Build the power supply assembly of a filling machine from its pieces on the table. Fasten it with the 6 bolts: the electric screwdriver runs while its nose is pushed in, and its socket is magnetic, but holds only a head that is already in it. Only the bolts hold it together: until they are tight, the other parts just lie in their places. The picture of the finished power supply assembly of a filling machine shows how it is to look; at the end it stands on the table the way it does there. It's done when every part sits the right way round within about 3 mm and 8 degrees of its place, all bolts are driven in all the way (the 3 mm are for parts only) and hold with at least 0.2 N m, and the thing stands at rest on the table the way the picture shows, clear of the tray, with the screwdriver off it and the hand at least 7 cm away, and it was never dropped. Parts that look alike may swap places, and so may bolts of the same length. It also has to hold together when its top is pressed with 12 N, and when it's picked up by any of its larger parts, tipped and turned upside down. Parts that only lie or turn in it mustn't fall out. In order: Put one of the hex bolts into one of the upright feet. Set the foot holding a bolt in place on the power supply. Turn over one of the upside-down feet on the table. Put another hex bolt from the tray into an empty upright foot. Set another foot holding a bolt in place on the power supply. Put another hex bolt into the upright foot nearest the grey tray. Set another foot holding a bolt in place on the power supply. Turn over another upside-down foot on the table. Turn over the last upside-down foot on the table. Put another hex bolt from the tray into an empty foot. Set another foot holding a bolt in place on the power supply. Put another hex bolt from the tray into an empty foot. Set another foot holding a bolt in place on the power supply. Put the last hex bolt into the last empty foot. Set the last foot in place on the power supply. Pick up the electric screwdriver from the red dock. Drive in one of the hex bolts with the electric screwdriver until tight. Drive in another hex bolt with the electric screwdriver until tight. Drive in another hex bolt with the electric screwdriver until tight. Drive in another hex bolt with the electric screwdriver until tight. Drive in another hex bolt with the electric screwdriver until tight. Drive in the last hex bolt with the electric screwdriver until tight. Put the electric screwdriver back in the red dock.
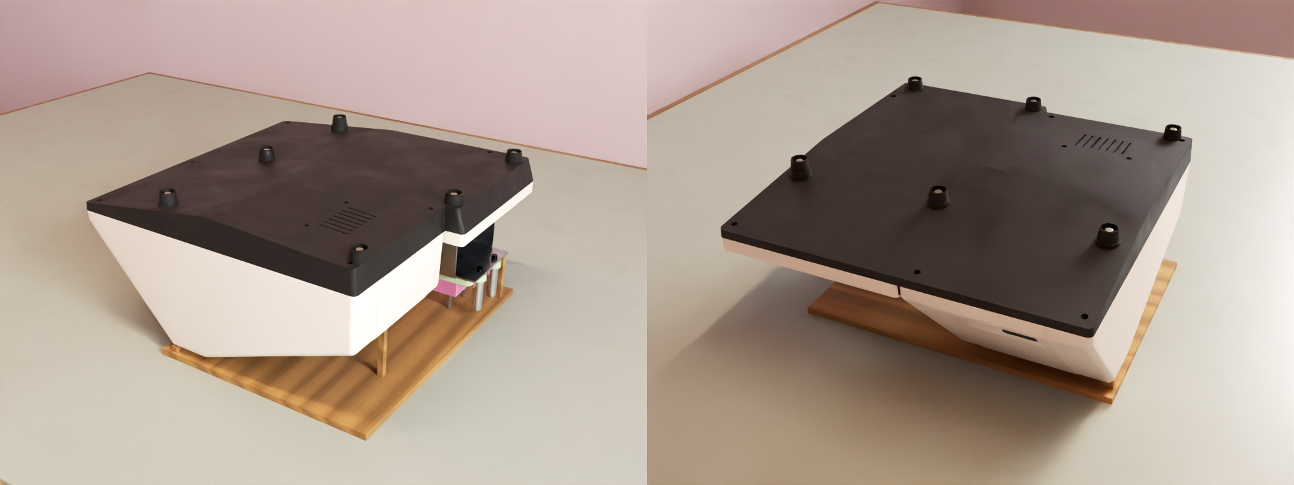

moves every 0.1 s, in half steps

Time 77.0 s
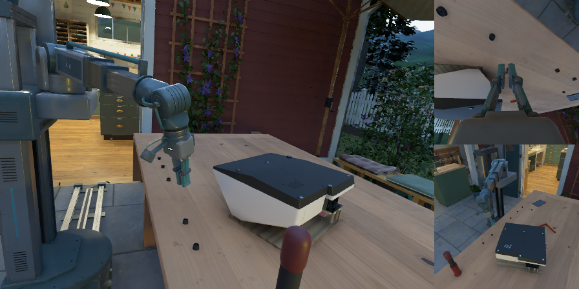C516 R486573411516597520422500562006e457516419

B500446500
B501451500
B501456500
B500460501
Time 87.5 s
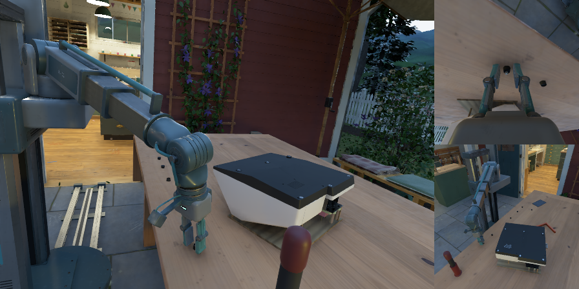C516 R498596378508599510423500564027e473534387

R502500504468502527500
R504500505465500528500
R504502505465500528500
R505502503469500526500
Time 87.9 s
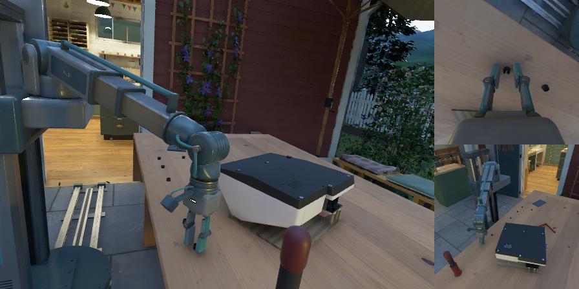C516 R498596378495600494423500564027e481534396

R502502504471500522500
R501500503475500520500
R502500504478500517500
R502500504482500515500
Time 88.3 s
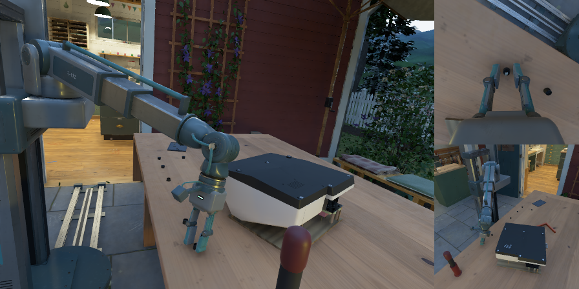C516 R498596379483596479423500564027e487535404

R502502504486500513500
R501502503487500511500
hold
R500502500494500506500
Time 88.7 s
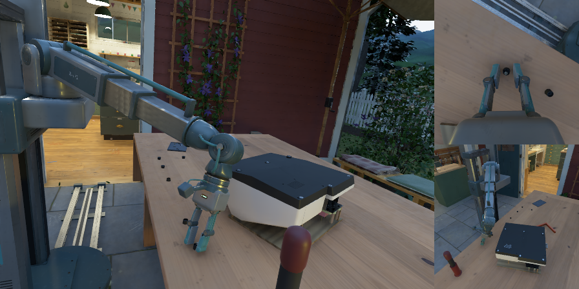C516 R499596379477593472423500564027e490537407

hold
hold
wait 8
R500500500500500500485
hold
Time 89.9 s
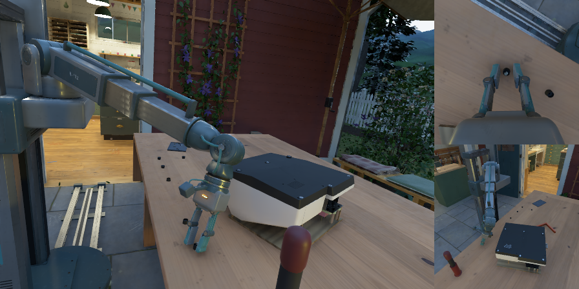C516 R499596379476593471423500564027e491538408

hold
hold
hold
hold
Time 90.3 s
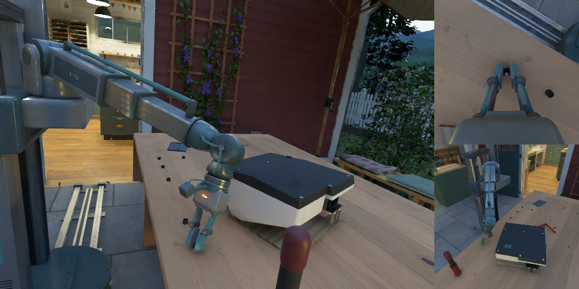C516 R499596379476593471423500564015e491538408

R500496500500500500495
R500486500
R500476500
R500474500
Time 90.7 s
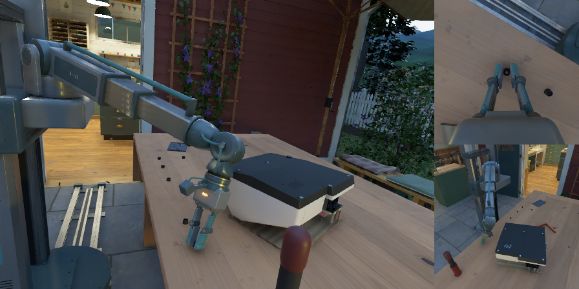C516 R499595379476593471423500564015e491536408

R500480500
hold
hold
hold
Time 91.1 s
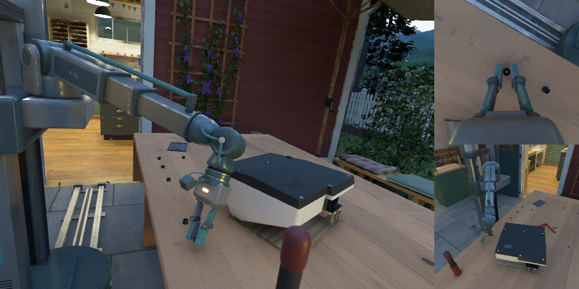C516 R499592379476593471423500564015e491534408

hold
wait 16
R502490501
R502480501498498499500
R511460502497494501500
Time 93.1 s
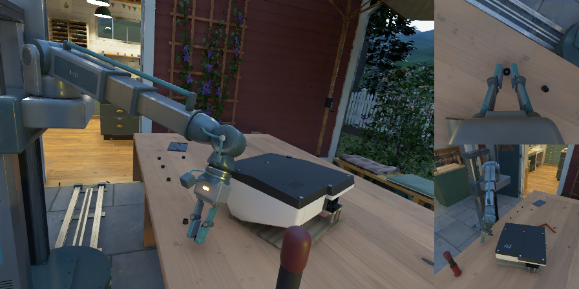C516 R499590379476593471423500564015e491533408

R520444502497490501500
R533424503496488502500
R547410507495486504500
R560398512495484504500
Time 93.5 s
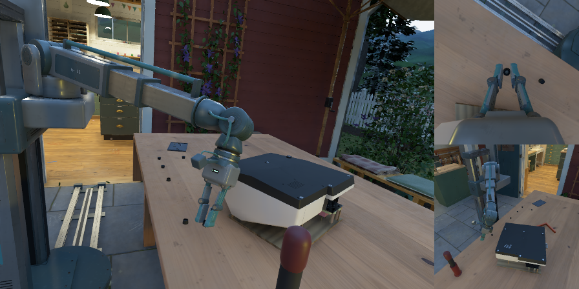C516 R503581380477592468419501559015e494524410

R573394517495482504500
R582394522496482502500
R587398525496482502500
R594406529497480501500
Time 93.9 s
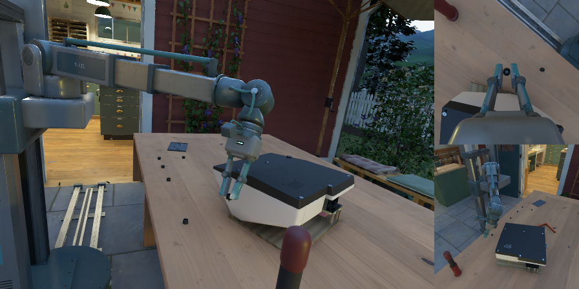C516 R517562383479591463413500550015e505511414

R602412532497480501500
R608422537499482502500
R613432540499482502500
R619444546500482500500
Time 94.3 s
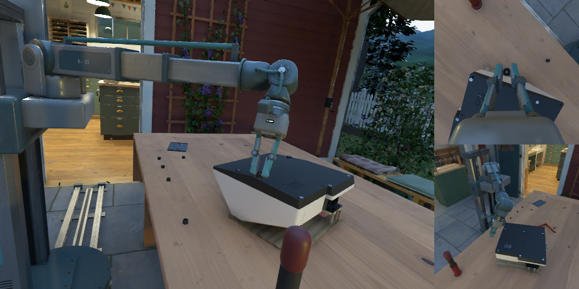C516 R534550389482590460409500541015e519500420

R621456550501482498500
R627470553501482498500
R630482555503482499500
R630496555503482499500
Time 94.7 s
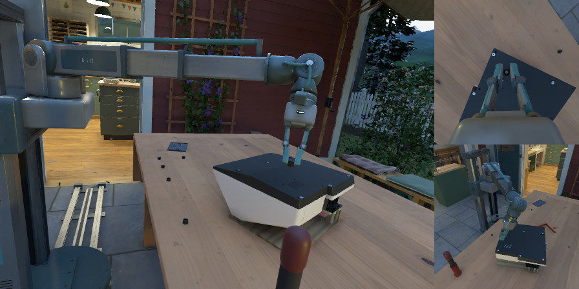C516 R554545397486590460405500532015e535495427

R629508557504482498500
R618518555504484498500
R610524553505484499500
R592528545505486499500
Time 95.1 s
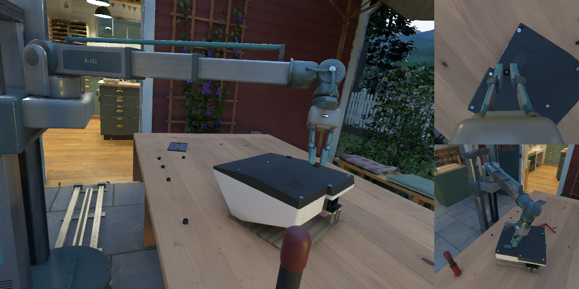C516 R572547406491591460403500523015e552496434

R577530535505488499500
R560532528505490499500
R545530522
R530524515503494499500
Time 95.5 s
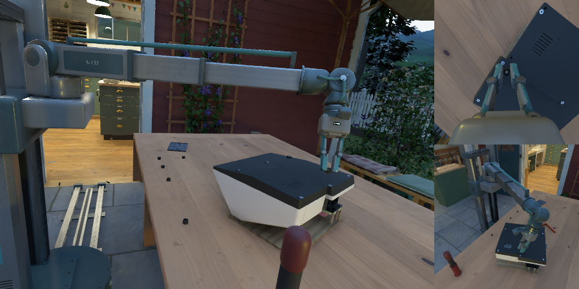C516 R581552410493592462402500518015e561499437

R517518510
R509512505501498498500
hold
hold
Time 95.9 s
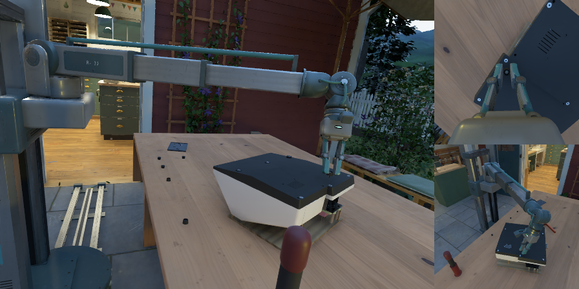C516 R584554411494593463401500517015e563501438

hold
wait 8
R500502493
R499506486
R498510480
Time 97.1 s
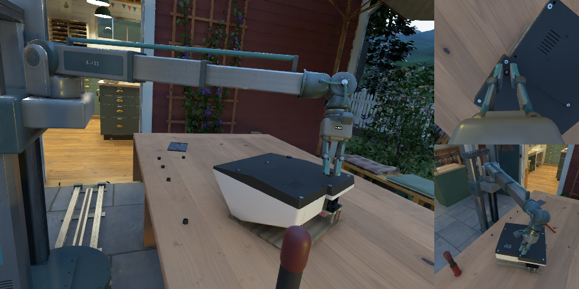C516 R584555410494593463401501517015e563502437

R499512478
R498510480
R498508480
R497508485
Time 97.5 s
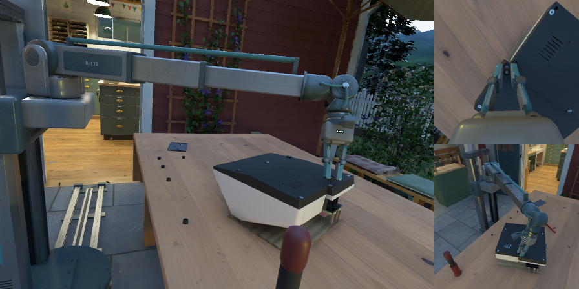C516 R583556407494593463401501517015e562503434

R499508490
R499508495
hold
hold
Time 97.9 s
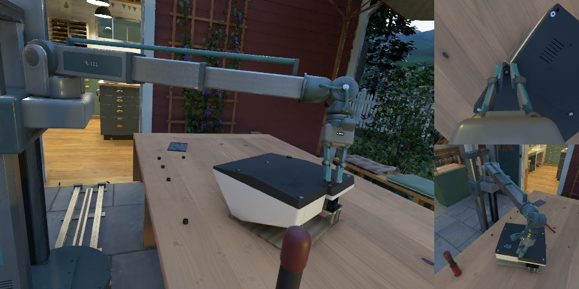C516 R583558406494593463401501517015e562504433

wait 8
R501504498
R501506498
R503508499
R502506501
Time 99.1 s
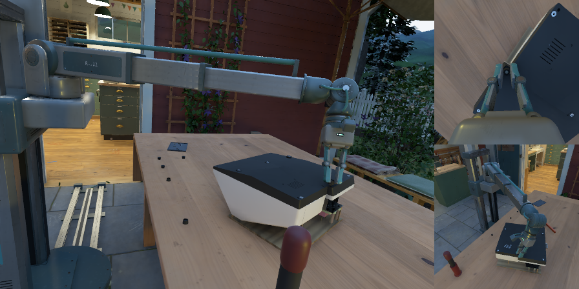C516 R583558406494593463401501517015e562505433

R499504502
hold
R497502501
hold
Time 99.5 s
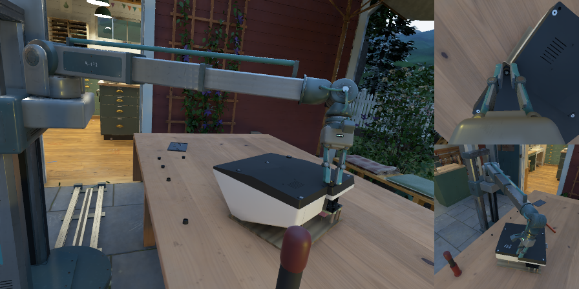C516 R583559406494593463401501517015e562505433

hold
hold
R497500501
hold
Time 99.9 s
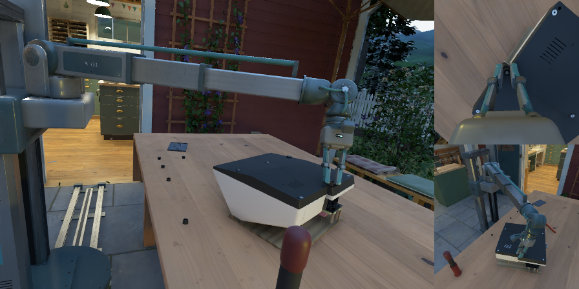C516 R583559406494593463401501517015e562506433

hold
hold
R500500500
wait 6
R497500501
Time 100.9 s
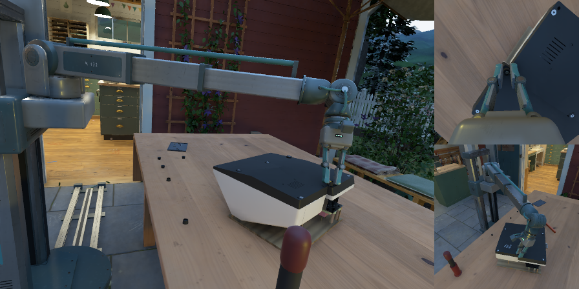C516 R583559406494593463401501517015e562506433

hold
hold
hold
hold
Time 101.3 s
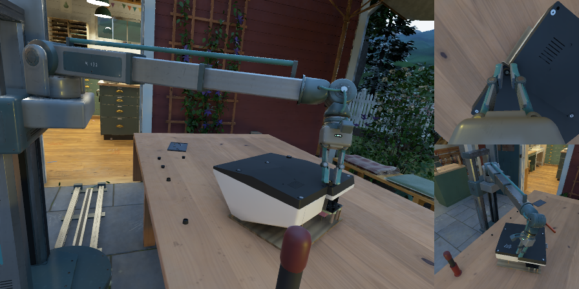C516 R582559406494593463401501517015e561506433

hold
hold
hold
hold
hold
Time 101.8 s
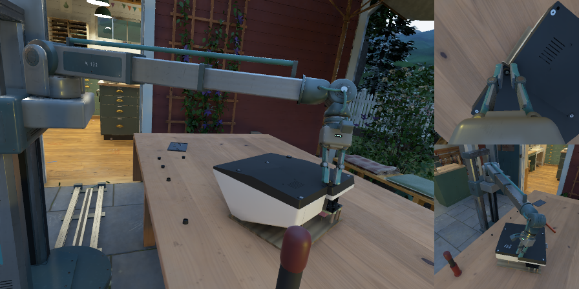C516 R582559406494593463401501517015e561506433

R503496499
R505494499
R505492499
R505494499
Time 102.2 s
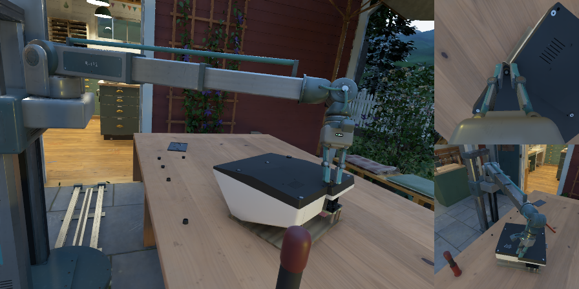C516 R583558406494593463401501517015e562505433

R503496499
hold
R500502500
R500504500
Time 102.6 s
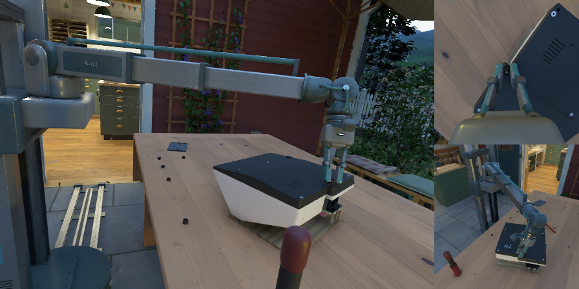C516 R583558406494593463401501517015e562505433

R500508500
hold
R499506502
hold
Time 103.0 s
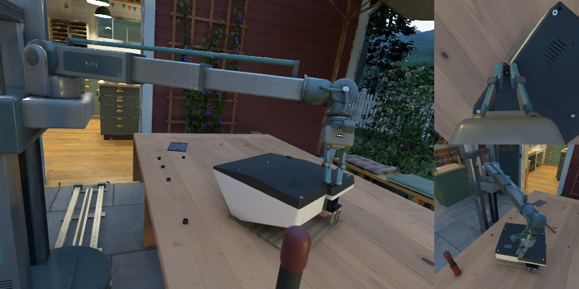C516 R583559406494593463401501517015e562505433

R497502501
hold
hold
R498500499
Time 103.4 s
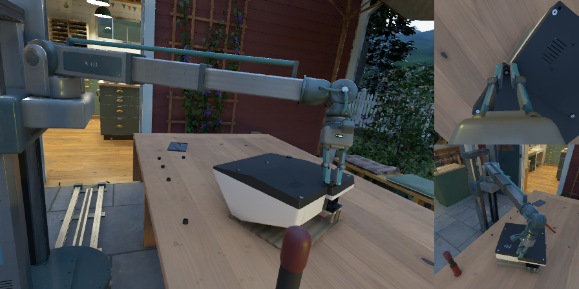C516 R583559406494593463401501517015e562506433

R496500500
hold
hold
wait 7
R498500499
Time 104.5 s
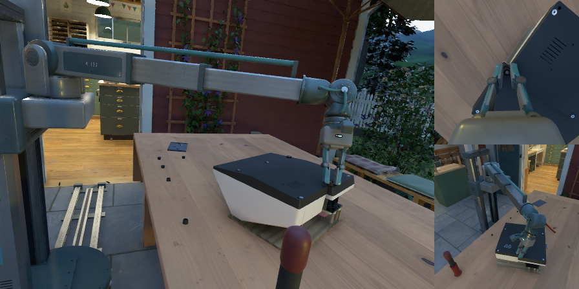C516 R583559406495593463401501517015e562506433

R501498498
hold
R503498499
R503500499
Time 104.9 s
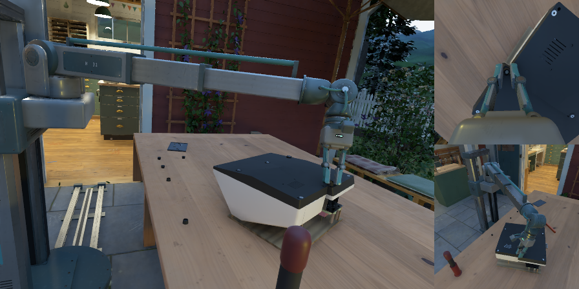C516 R583559406494593463401501517015e562506433

R503504499
hold
R500504500
hold
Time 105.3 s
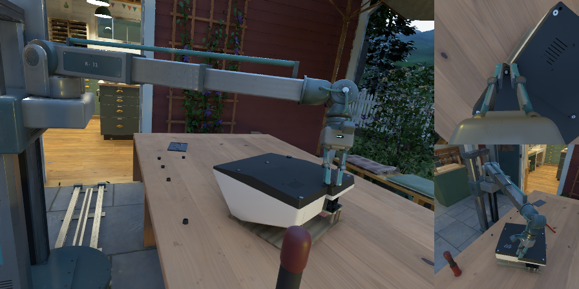C516 R583559405494593463401501517015e562506433

hold
hold
hold
hold
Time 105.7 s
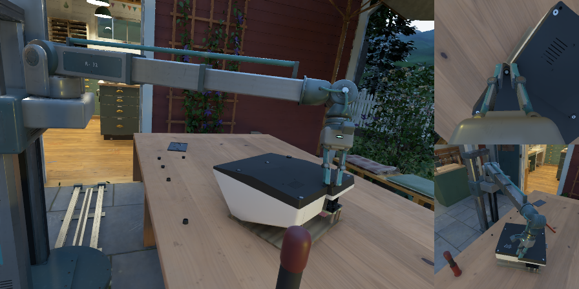C516 R583559406494593463401501517015e562506433

hold
hold
R500502500
R500504500
R500506500
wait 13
R500504500500500500515
R500504500500500500509
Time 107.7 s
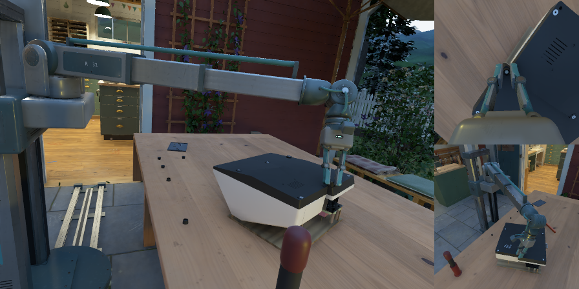C516 R583560406494593463401501517015e562506433

hold
hold
R500500500
R502492501
